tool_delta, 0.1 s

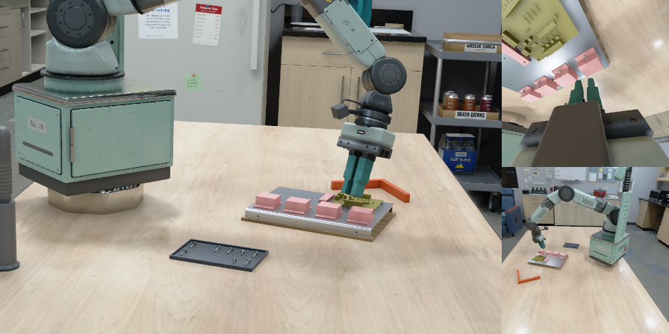R 213 418 1534, -23 94 -27, 73 -2 -68, 11. Camera 502, 1 24 97, 100 -4 0

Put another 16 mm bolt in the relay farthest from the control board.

R470497510510514531500
